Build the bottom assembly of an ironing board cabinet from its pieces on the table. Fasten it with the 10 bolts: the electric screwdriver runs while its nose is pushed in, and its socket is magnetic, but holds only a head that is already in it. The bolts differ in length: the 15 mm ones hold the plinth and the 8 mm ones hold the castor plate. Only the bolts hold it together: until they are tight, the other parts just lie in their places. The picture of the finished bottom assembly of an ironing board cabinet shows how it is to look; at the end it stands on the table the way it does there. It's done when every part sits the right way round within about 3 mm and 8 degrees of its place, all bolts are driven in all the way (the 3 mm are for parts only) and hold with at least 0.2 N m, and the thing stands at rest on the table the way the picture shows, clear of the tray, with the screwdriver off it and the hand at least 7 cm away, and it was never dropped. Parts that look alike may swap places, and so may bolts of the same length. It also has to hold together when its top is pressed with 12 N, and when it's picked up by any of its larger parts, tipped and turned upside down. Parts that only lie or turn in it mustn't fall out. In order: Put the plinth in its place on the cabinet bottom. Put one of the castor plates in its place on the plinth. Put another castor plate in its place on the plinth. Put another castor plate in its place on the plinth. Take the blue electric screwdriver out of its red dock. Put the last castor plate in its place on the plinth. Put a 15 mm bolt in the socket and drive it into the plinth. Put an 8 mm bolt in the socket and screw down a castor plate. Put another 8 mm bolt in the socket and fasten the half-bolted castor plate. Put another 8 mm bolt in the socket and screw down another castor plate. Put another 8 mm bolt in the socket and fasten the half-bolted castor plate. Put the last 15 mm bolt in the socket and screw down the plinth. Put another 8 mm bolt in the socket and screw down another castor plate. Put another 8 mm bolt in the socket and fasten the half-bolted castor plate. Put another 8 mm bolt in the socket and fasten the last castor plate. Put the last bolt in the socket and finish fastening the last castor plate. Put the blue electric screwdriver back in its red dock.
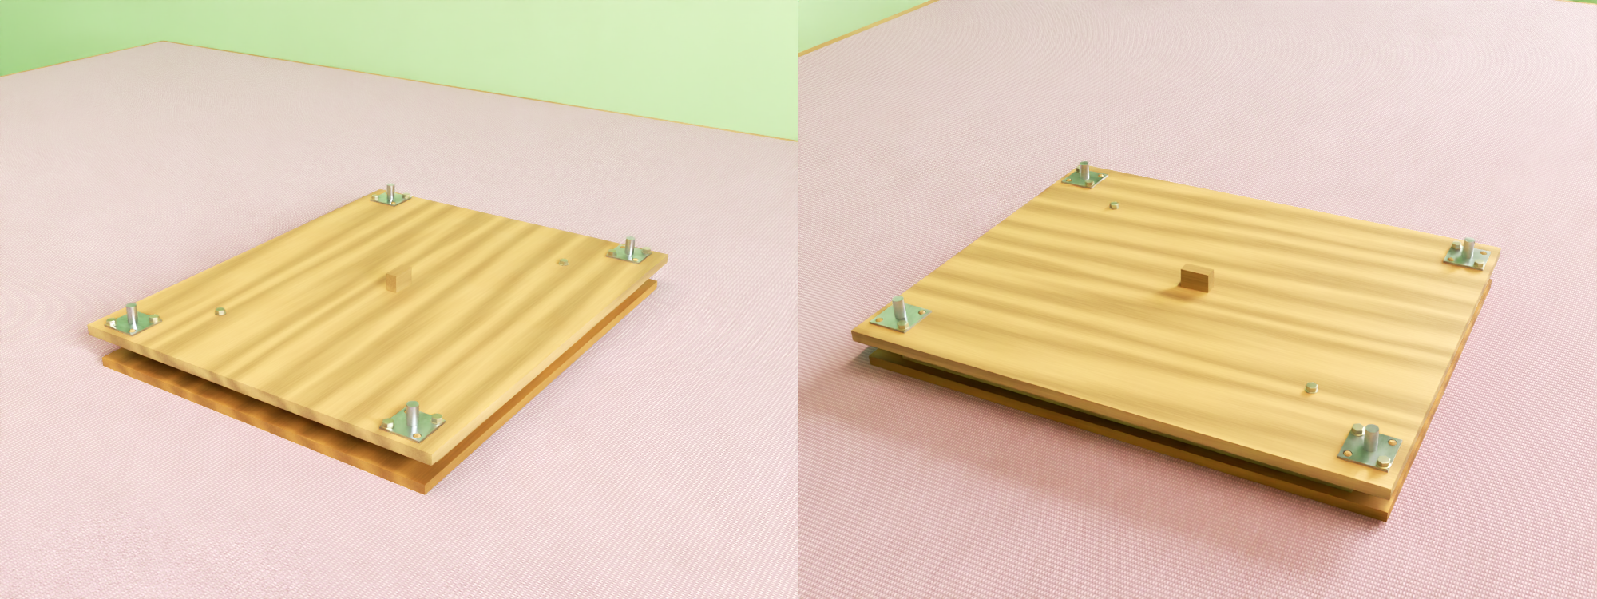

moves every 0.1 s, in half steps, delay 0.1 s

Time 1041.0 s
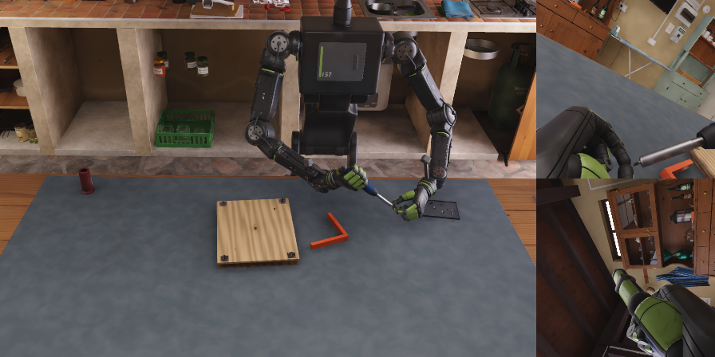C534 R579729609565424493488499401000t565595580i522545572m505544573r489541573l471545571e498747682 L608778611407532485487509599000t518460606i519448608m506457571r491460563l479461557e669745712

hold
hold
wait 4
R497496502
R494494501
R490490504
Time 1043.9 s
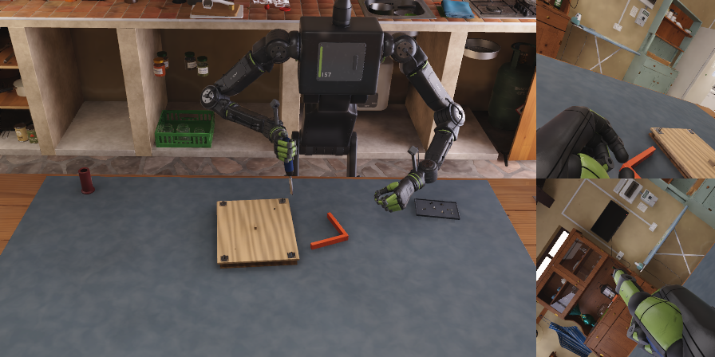C534 R531727625579490439438491422000t565595580i522545571m505544573r489541573l471545571e455733724 L590768614408540504511515598000t517464606i518442608m506457574r491460566l479461559e673739700

R486532504504506510500 L444462508495522491500
R493524504501504506500 L458470507496516493500
R498514504 L471478506498510497500
R501508502 L483484506499506498500
R501500502501500502500
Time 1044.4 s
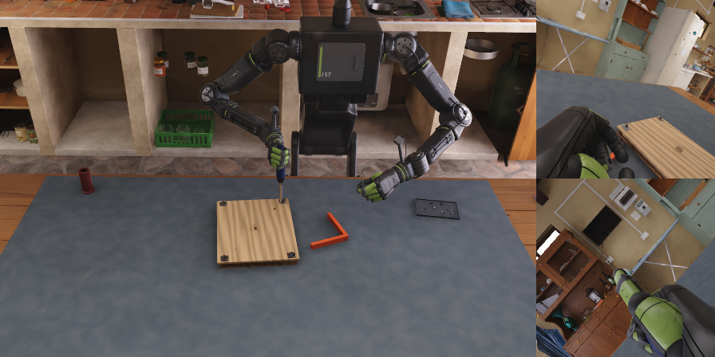C534 R527735625576497435435487425000t565595580i522545571m505544573r489541573l471545571e455733727 L576760616414547518529517594000t517464606i518442608m506457574r491460566l479461559e673733687

hold
hold
hold
hold
hold
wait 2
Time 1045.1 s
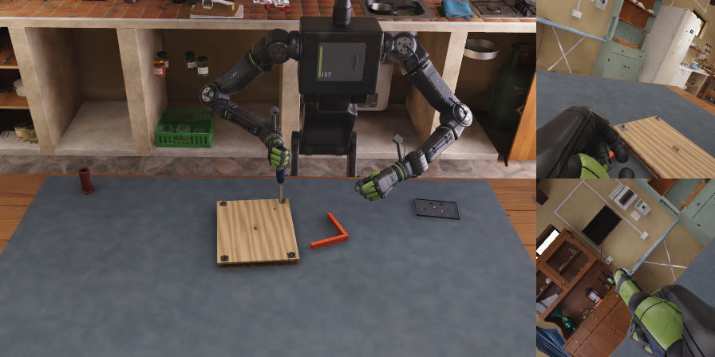C534 R527736625576497435435487425000t565595580i522545571m505544573r489541573l471545571e455733727 L575759616414547519530517594000t517464606i518442608m506457574r491460566l479461559e673733687

hold
hold
hold
hold
hold
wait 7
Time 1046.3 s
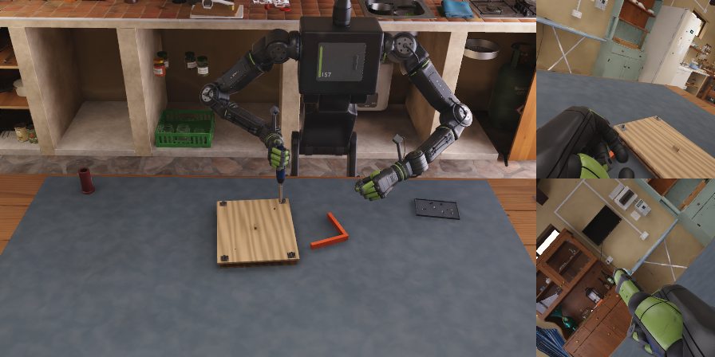C534 R527736625576497435435487425000t565595580i522545571m505544573r489541573l471545571e455733727 L575759616414547519530518594000t517464606i518442608m506457574r491460566l479461559e673733687

hold
hold
hold
hold
hold
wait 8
